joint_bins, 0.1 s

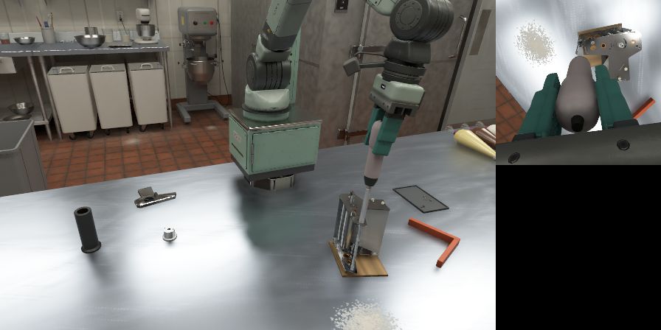R joints 4 31 11 87 -14 66 -59, 511 -23 336, -5 -13 -99, -94 33 1, 35. Camera 975 -466 579, -84 32 -44, 35 94 1

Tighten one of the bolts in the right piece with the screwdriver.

128 128 128 128 128 128 128 0
